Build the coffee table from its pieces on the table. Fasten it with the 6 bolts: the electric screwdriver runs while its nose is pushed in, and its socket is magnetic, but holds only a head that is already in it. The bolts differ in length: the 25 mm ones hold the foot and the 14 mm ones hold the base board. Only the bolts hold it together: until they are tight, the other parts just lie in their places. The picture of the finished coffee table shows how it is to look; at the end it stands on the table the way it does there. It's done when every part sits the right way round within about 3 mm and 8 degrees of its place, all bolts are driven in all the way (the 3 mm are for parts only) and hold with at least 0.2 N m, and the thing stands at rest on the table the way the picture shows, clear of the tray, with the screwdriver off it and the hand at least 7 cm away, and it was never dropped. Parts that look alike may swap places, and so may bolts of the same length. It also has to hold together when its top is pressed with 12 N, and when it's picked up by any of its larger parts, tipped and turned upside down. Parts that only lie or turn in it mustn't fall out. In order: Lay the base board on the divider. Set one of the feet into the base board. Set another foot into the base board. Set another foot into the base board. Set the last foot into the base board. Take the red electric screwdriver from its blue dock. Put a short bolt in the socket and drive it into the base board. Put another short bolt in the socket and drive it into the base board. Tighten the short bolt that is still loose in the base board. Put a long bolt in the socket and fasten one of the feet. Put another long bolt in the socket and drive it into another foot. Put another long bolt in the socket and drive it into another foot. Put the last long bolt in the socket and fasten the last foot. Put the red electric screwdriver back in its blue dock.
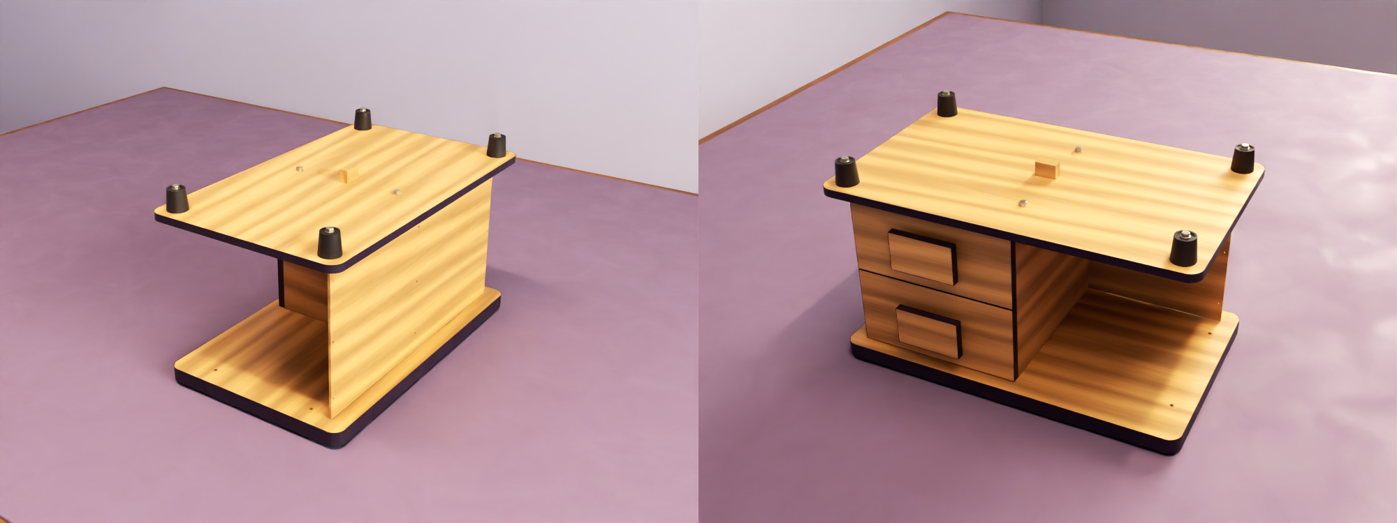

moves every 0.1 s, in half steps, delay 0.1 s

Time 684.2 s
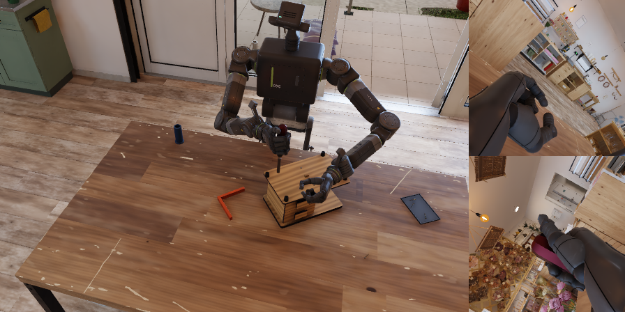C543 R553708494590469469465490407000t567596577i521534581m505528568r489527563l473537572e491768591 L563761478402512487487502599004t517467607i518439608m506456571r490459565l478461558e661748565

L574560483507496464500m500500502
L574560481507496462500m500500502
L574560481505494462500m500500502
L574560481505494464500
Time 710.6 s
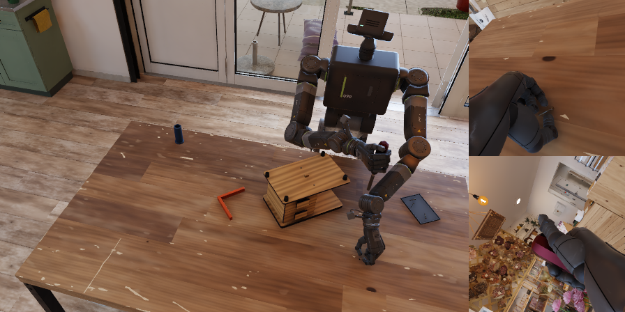C543 R631708473590469469464490407000t567596577i521534581m505528568r489527563l473537572e570768570 L623829454474596490464500593005t518468606i518439608m506457574r490460566l479461560e681761536

hold
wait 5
L501498504
L501502504
hold
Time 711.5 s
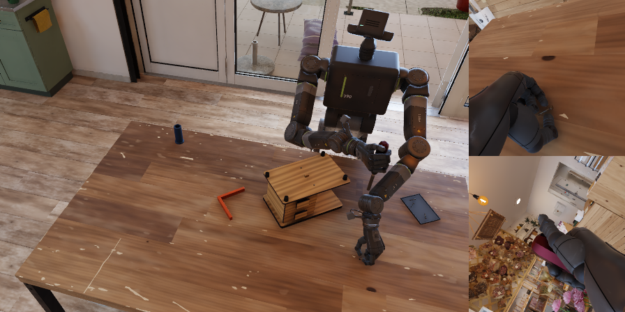C543 R631708473590469469464490407000t567596577i521534581m505528568r489527563l473537572e570768570 L623829454474596490464500593005t518468606i518439608m506457574r490460566l479461560e681761536

L500502502
hold
L501502504i499499500
L501504504
Li499500500
L501506504t500497499i500503499
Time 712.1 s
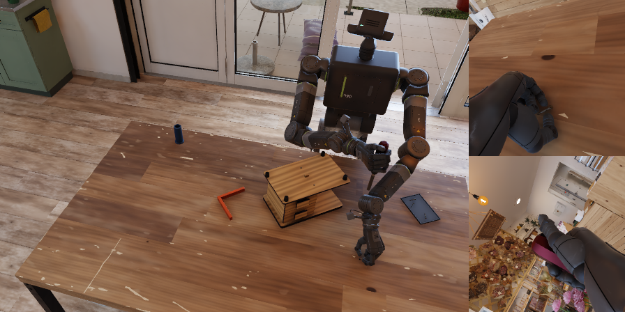C543 R631708473590469469464490407000t567596577i521534581m505528568r489527563l473537572e569768570 L623829454474596490464500593005t518468606i518438607m506457574r490460566l479461560e681762536

Lt501491496i502508496m500500497r500500497l500500498
Lt501486493i502513493
Lt501487494i502512494m500500497r500500497l501500497
L500500502t501491497i502508497m500500497r500500497
